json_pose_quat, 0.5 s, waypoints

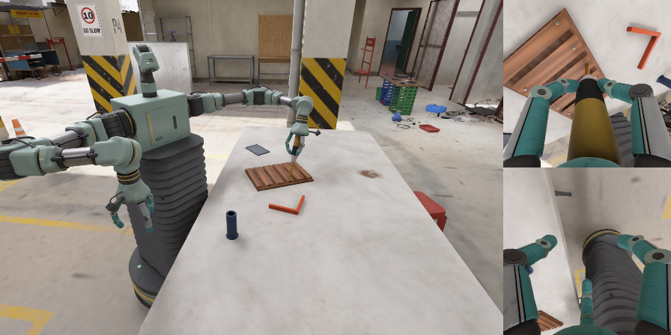R 411 -339 170, -1 0 -100, -100 7 1, 96, tips 0 -56 147, 48 28 147, -49 28 147. L 514 454 150, 7 -37 -93, 79 -54 28, 30, tips 0 25 145, 17 -11 146, -20 -12 146. Base. Camera 1095 -630 702, -55 69 -47, 78 62 0
{"right": {"position": [0.411, -0.339, 0.170], "rotation": [0.002, 0.681, -0.733, -0.003], "gripper": 0.096, "thumb": [0.000, -0.056, 0.147], "index": [0.048, 0.028, 0.147], "middle": [-0.049, 0.028, 0.147]}, "left": {"position": [0.514, 0.454, 0.150], "rotation": [0.184, 0.876, 0.443, -0.053], "gripper": 0.030, "thumb": [0.000, 0.025, 0.145], "index": [0.017, -0.011, 0.146], "middle": [-0.020, -0.012, 0.146]}, "base": [0.000, 0.000, 0.000]}

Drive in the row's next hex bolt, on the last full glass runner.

{"right": {"position": [0.411, -0.339, 0.169], "rotation": [0.000, 0.681, -0.732, -0.005], "index": [0.049, 0.028, 0.147]}, "left": {"position": [0.514, 0.468, 0.155], "rotation": [0.214, 0.870, 0.440, -0.062], "gripper": 0.015, "thumb": [0.000, -0.007, 0.127], "index": [-0.019, 0.011, 0.115], "middle": [0.018, 0.010, 0.115]}}
